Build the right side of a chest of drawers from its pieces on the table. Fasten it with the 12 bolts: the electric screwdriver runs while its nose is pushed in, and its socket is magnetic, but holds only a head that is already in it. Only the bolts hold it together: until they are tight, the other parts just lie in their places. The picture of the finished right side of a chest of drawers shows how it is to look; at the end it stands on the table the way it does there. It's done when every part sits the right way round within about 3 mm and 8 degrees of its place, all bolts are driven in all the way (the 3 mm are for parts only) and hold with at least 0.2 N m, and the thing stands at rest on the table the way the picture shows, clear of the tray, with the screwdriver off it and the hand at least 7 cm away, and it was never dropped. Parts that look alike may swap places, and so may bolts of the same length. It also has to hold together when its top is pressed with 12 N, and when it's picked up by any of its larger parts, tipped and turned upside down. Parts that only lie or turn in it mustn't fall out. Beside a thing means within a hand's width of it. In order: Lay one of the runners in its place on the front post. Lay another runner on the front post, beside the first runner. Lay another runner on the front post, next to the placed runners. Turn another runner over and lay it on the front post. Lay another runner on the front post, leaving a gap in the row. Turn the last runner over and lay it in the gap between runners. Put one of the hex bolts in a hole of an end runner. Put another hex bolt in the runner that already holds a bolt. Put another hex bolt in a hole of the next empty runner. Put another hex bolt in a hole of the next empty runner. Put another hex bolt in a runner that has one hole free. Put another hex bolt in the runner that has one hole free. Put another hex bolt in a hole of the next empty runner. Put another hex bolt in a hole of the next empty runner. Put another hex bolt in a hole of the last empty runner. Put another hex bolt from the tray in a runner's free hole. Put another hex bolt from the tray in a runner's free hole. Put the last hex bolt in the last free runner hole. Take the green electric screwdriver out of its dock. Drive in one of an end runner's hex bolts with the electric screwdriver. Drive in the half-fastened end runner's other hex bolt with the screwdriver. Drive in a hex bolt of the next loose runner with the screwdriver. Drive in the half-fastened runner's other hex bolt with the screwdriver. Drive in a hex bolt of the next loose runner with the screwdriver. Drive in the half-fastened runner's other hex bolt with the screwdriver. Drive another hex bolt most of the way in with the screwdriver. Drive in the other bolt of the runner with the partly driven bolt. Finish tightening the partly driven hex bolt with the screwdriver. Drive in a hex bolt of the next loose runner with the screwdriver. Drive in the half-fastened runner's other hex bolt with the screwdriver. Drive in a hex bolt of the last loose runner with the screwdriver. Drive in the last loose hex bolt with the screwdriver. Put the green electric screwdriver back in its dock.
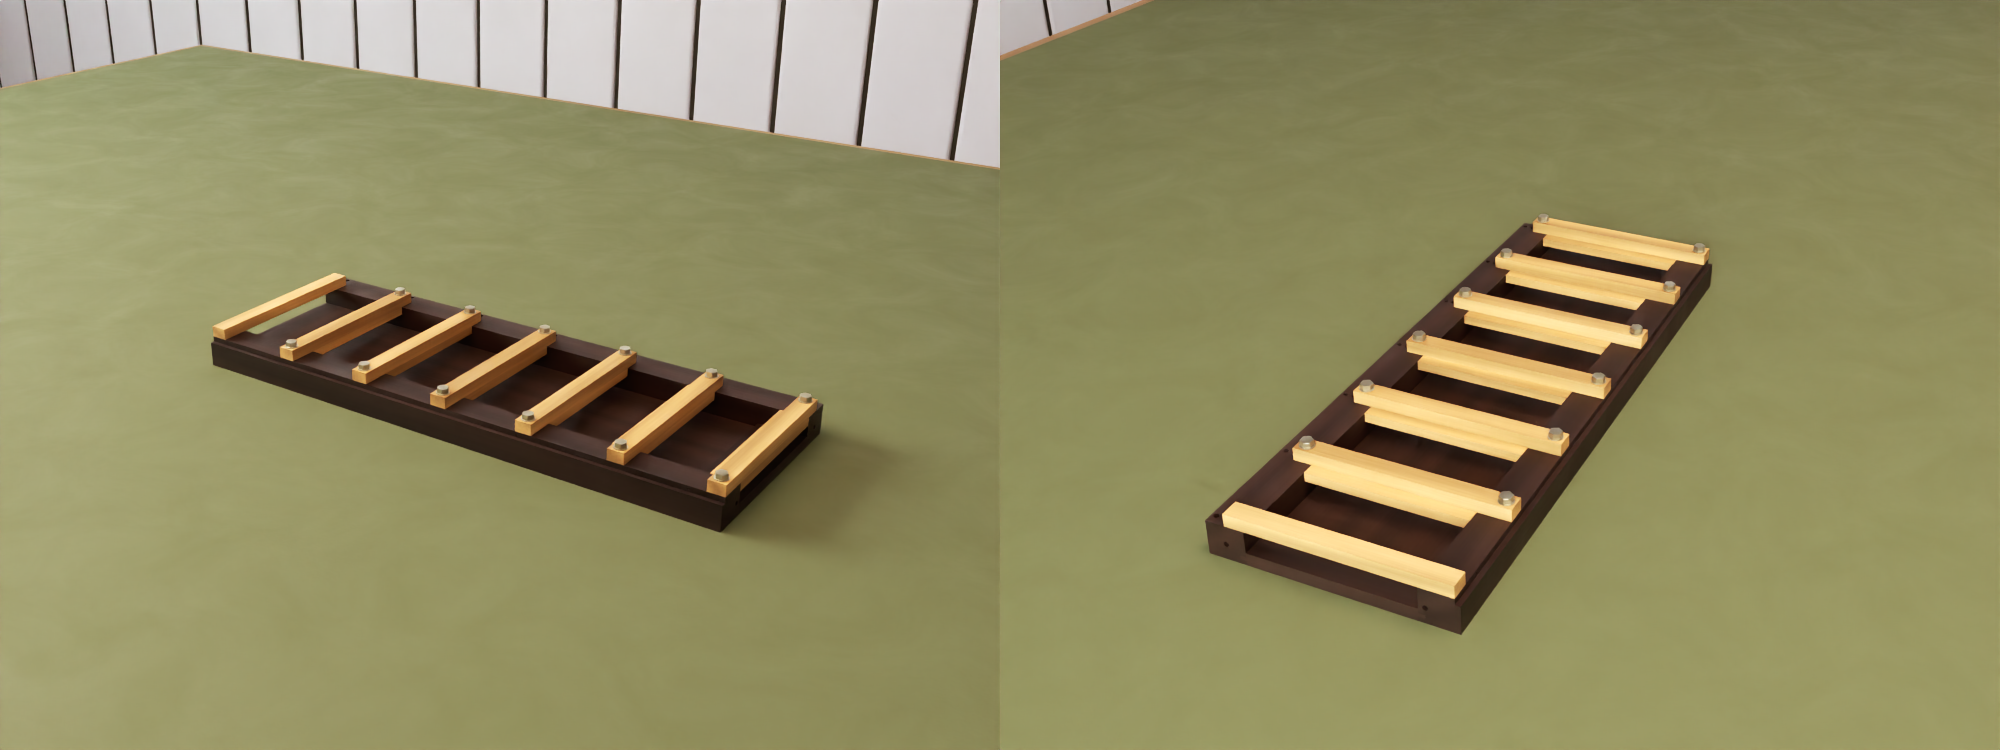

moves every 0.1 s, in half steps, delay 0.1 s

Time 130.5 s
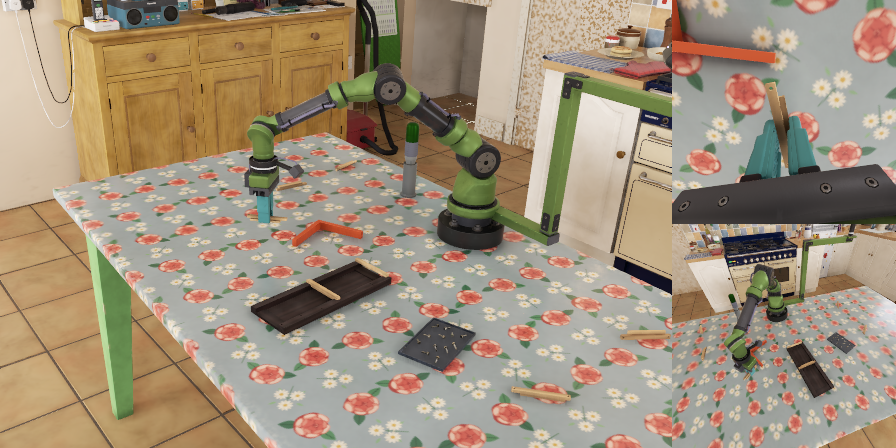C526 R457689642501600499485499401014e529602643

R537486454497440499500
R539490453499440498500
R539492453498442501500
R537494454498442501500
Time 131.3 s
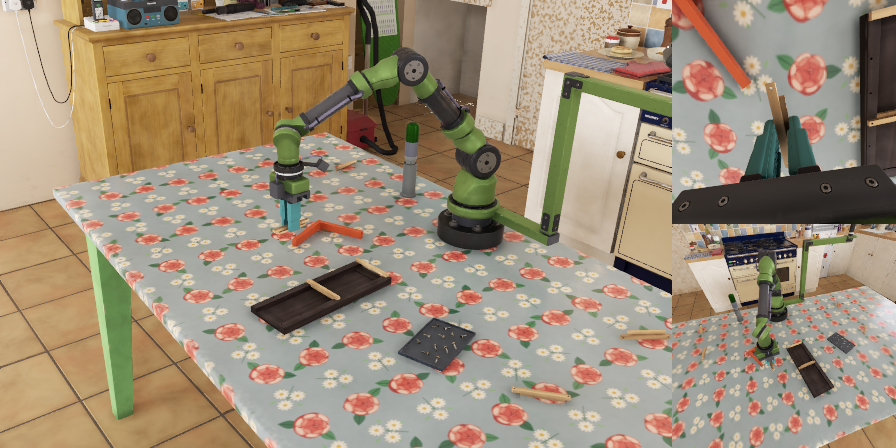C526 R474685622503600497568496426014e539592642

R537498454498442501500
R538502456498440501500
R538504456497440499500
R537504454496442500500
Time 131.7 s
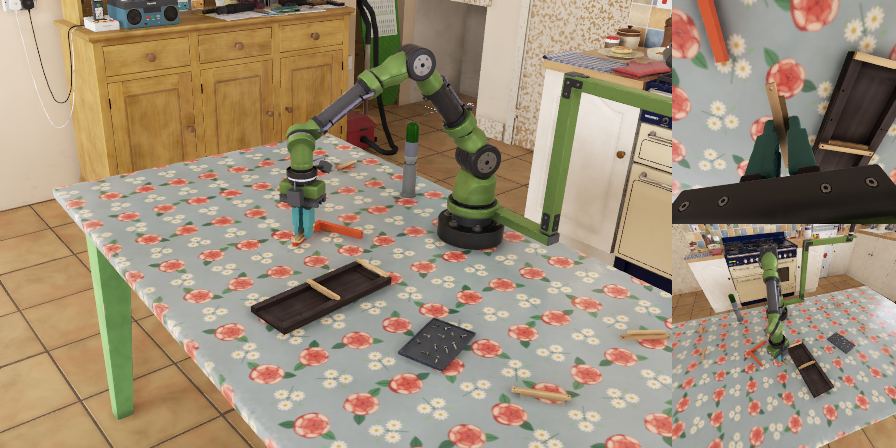C526 R482685612503600497593496463014e542589641

R537508454496442502500
R537510454496442502500
R538512451496440502500
R536514452496440502500
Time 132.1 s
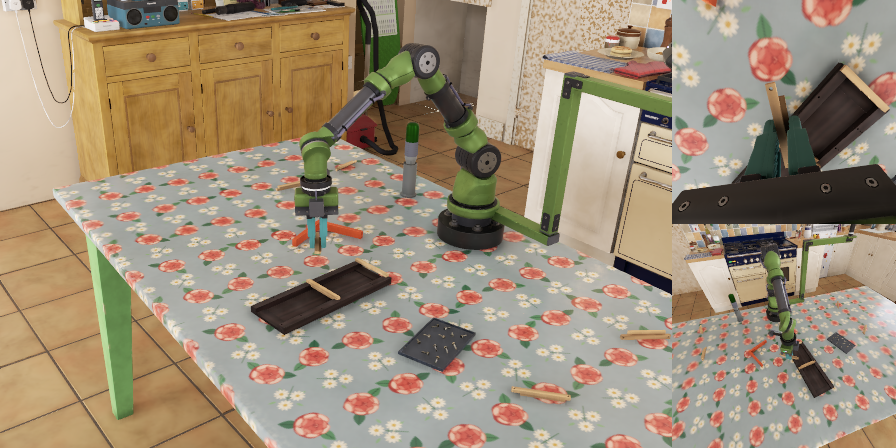C526 R490686602504600496600496506014e544589640

R539522453498442501500
R537528454496444502500
R533532460496452502500
R528536469498462501500
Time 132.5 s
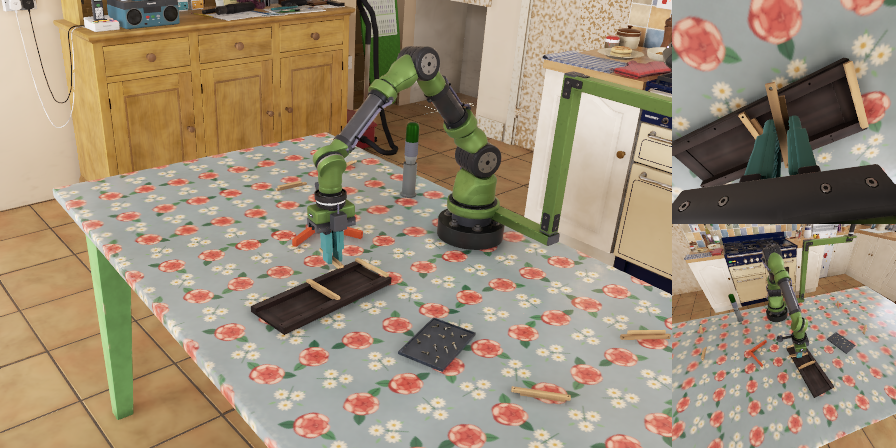C526 R498690592504600496587498549014e543590638

R519534479498474501500
R511528489498486501500
R503520497
R500512500500498500500
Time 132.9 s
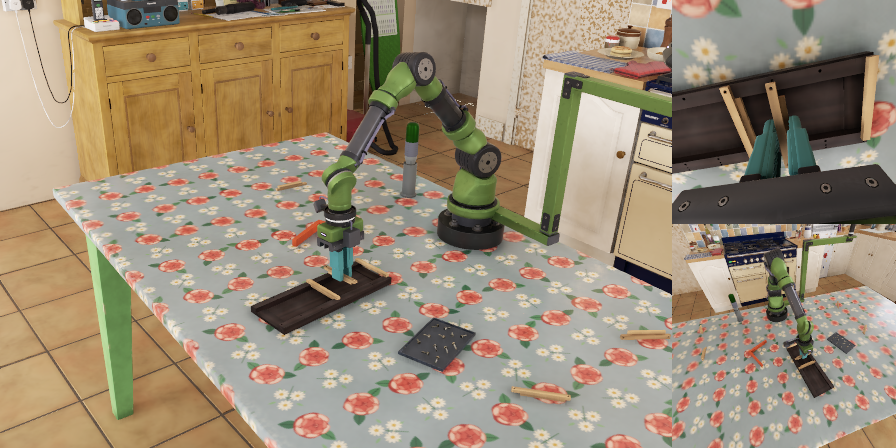C526 R502698587505600496575499566014e541592635

hold
R498502501
hold
hold
hold
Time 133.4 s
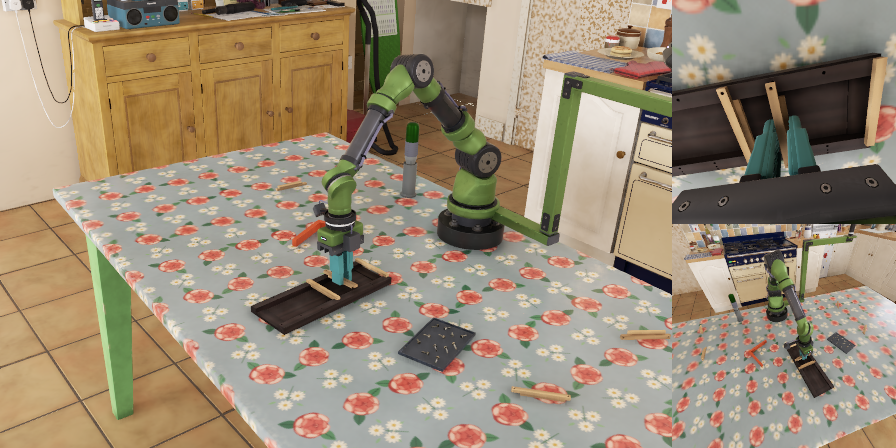C526 R502699587505600496574499567014e540593635

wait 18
R503506501
R503510503
R502510504
R497506503
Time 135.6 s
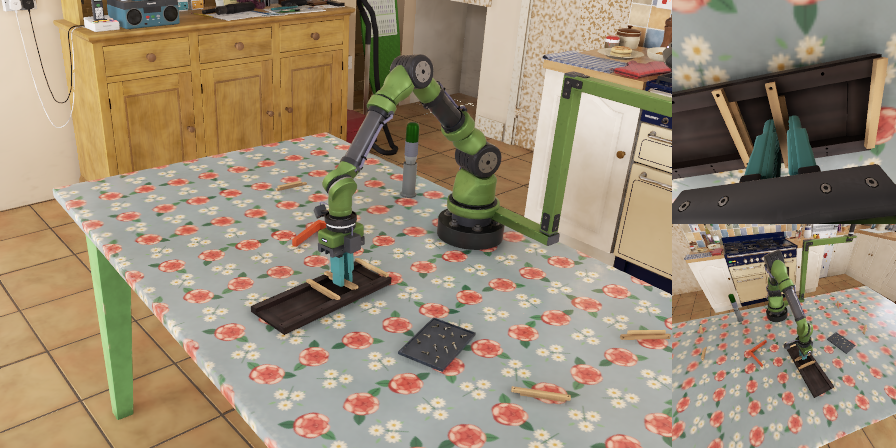C526 R503701588505600496575499567014e540593635

R496504502501500502500
R496504502503500503500
R499504503503500503500
R497506503504500505500
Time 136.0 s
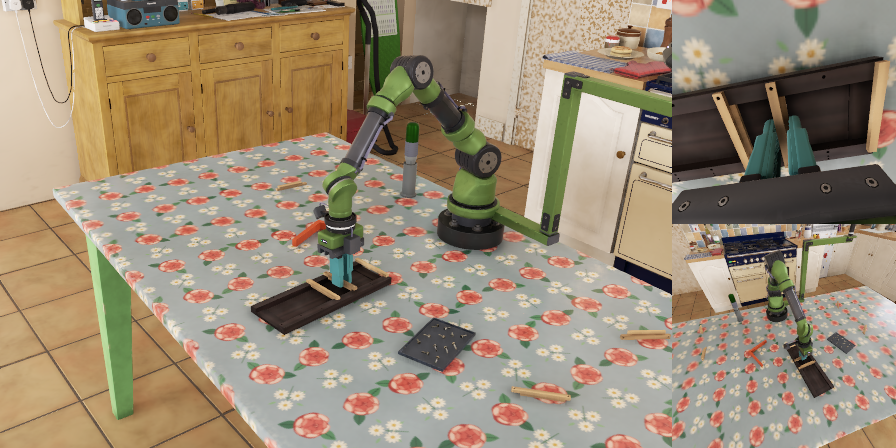C526 R502701588504600497575499567014e540594634

R497506503507500506500
R498508501
R498506501503500503500
hold
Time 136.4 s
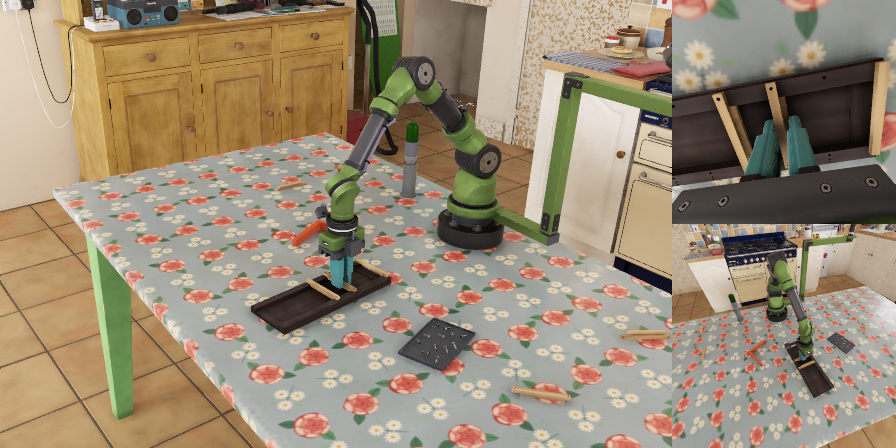C526 R502702588501600500575499566014e541594632

hold
hold
hold
R498502501500500500500
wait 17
R501502502500500500514
R501502502500500500513
hold
hold
hold
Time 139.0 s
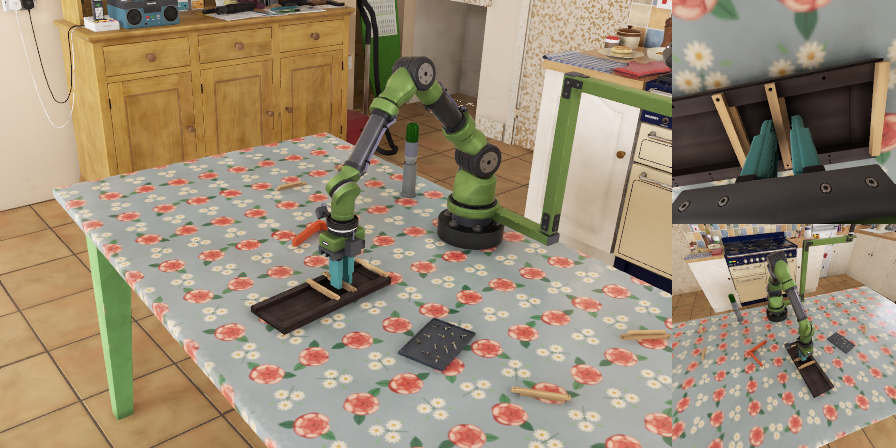C526 R502702588501600500575499566027e541594632

R499500498
hold
hold
R500500500
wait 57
R500496500
R502488499
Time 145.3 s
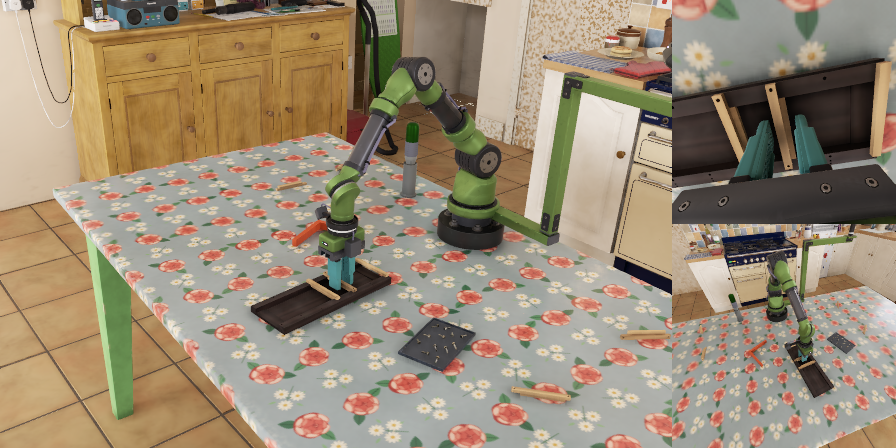C526 R502702588501600500575499566027e541594632

R504476494498498501500
R514458483498496501500
R529446466496494502500
R546442444494490502500
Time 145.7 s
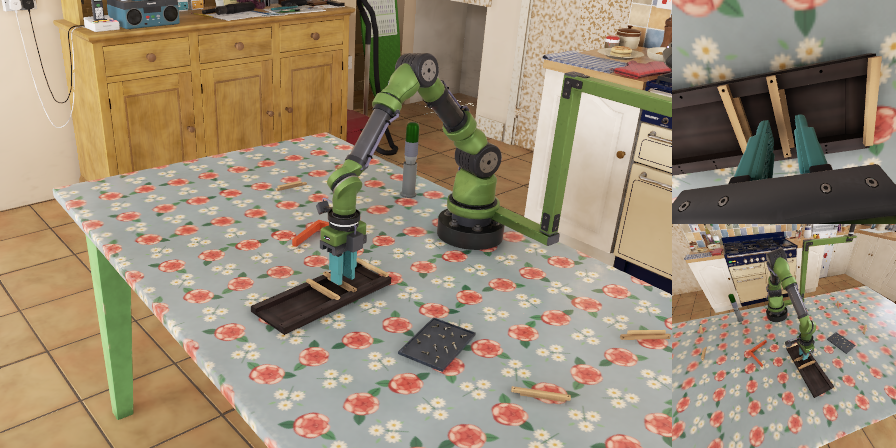C526 R503697587500600499574500567027e543591633

R558446427493488503480
R565454418493486503500
R571464416493486503500
R573474417491486504500
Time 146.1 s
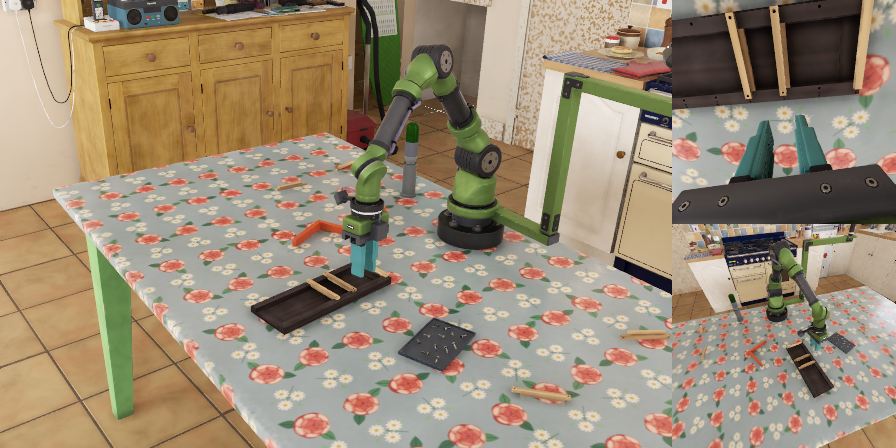C526 R515685572498600495568505573027e551587631

R577480415491484504500
R577482415492484506500
R577486415492484506500
R577490415491484504500
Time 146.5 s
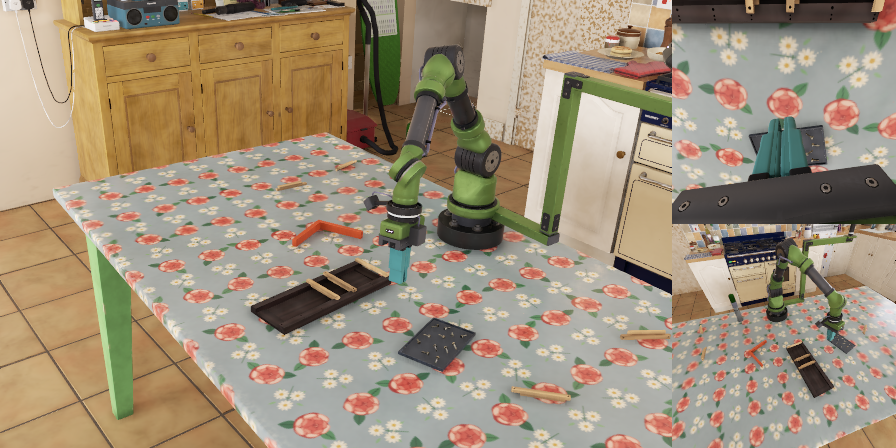C526 R532680554496599488559512580004e557587626

R575494416491486504500
R575498416490486507500
R577502415491484508500
R577504415492484506500
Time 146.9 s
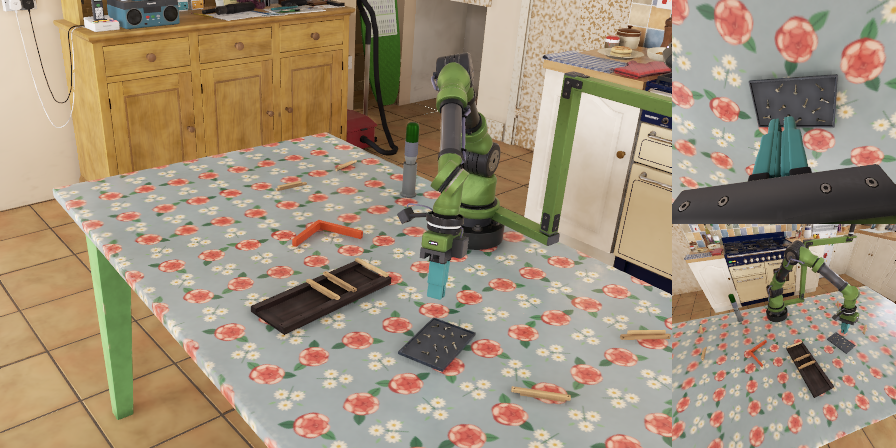C526 R546679538494598482550518585004e561590617

R575506416492486506500
R572510415492486508500
R571516416491484508500
R573522417491484508500
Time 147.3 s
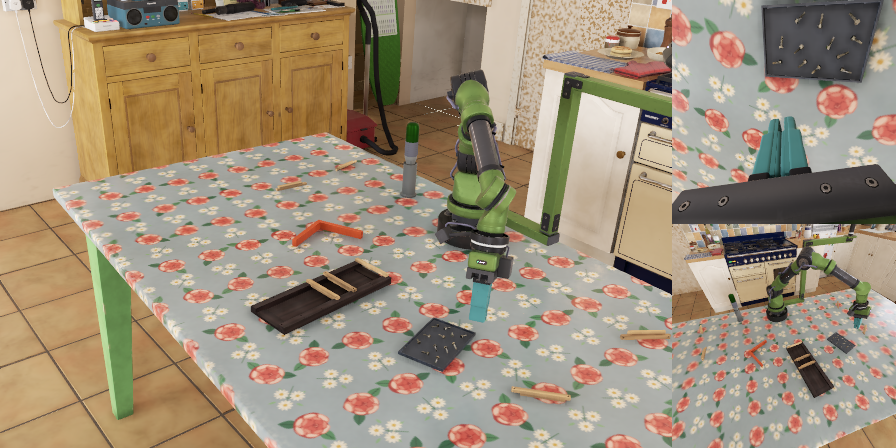C526 R565680518491596475538526589004e568597605

R574528418492486508500
R570540420492486508500
R560550427492488506500
R544554444493492505500
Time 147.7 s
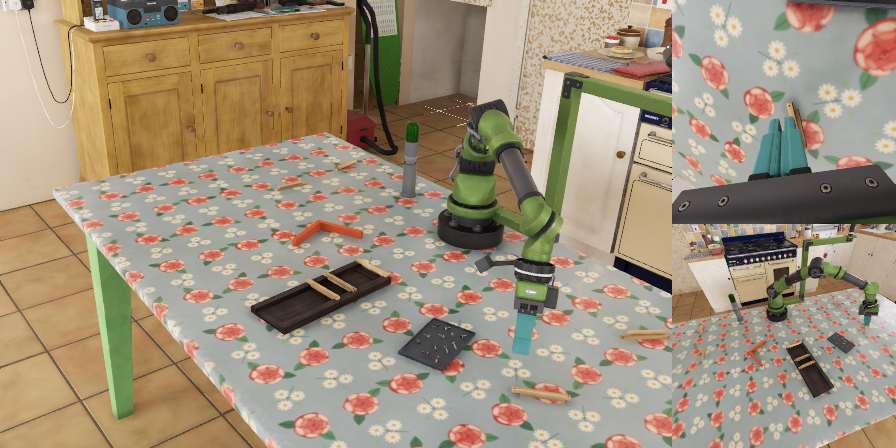C526 R581687500489594469526533591004e577610592

R527550462495494504500
R515538478
R504526490498498501500
R500514496
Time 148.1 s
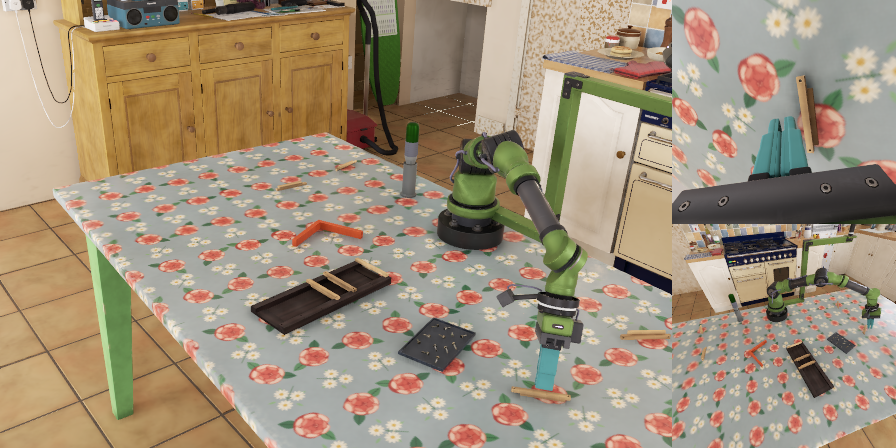C526 R588697492488593466521536591004e583622585

R499510498
R499504498
hold
hold
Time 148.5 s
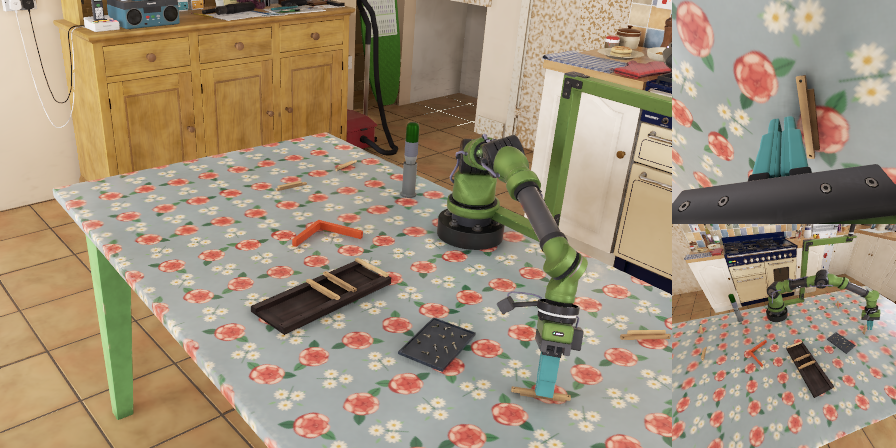C526 R588699491488593465520537591004e583624585

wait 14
R500504500
R500512500
R500518500
R500518500
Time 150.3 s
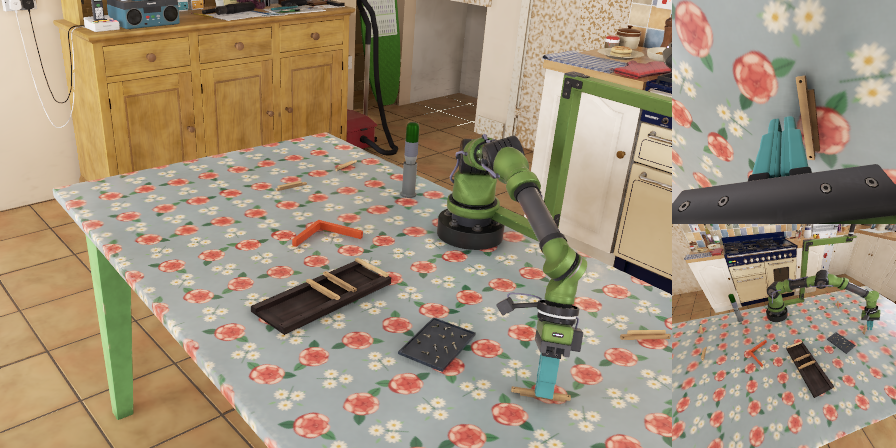C526 R588700491488593465520537591004e583625584

R500512504
R502506510
R503502518
R506500530
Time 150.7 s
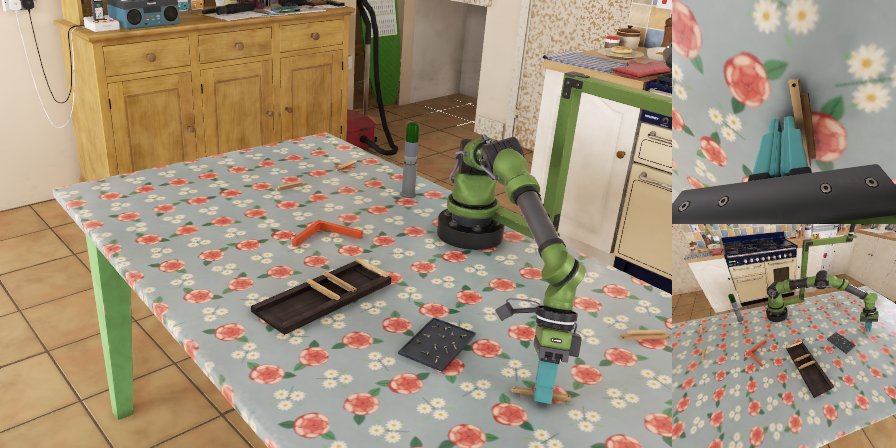C526 R588703492488593465520537591004e583625584

R510500544
R513500555
R514502559
R514502553
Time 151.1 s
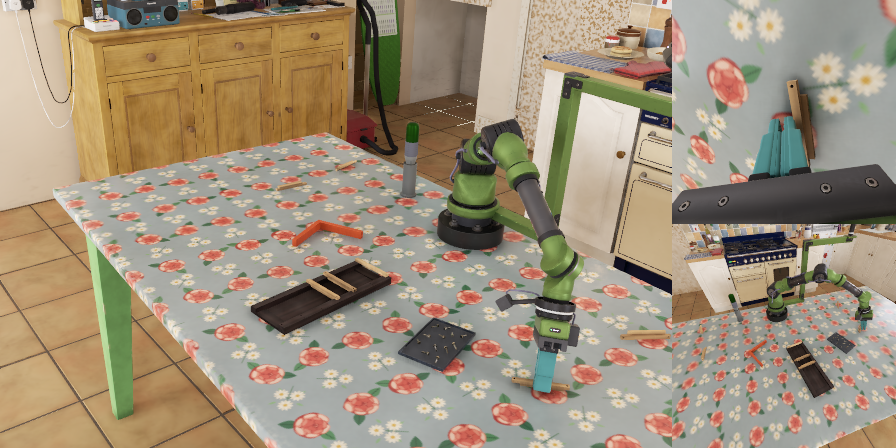C526 R590703501488593465520537591004e582615589

R511500541
R508500529
R503500518
R501500508
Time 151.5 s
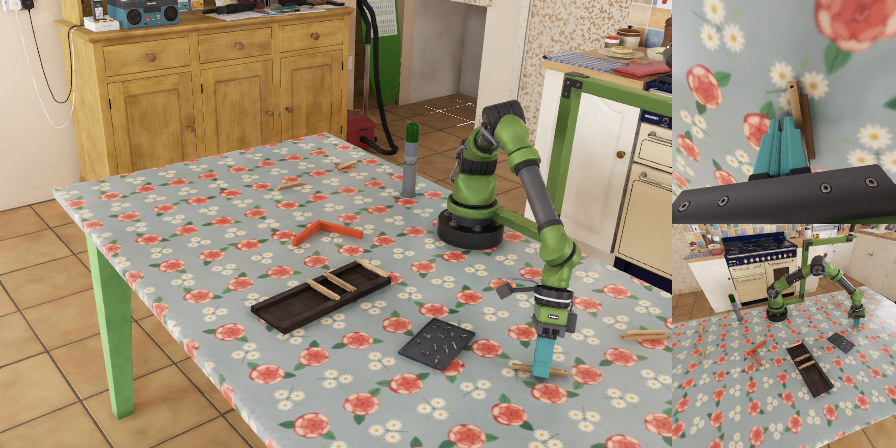C526 R592703510488593465520537591004e583607593

hold
hold
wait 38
R500498500
R501488502504500498500
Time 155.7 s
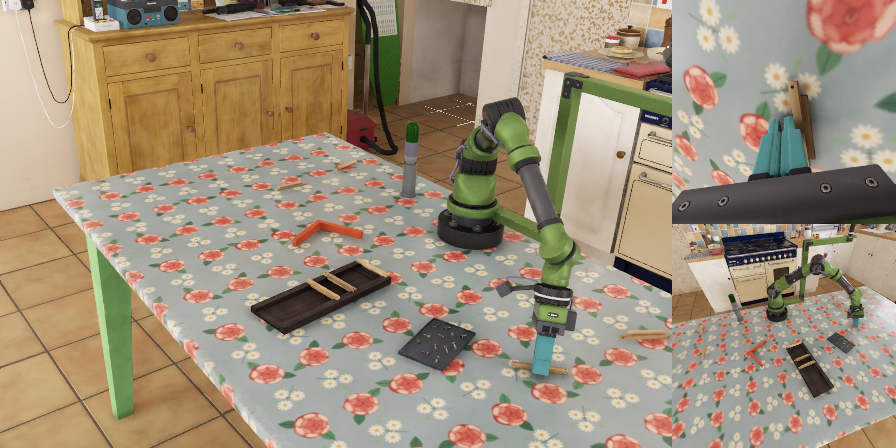C526 R593703511488593465520537591004e583607594

R502480506511500495500
R505478511525500492500
R507484517534500488500
R508494518538498486500
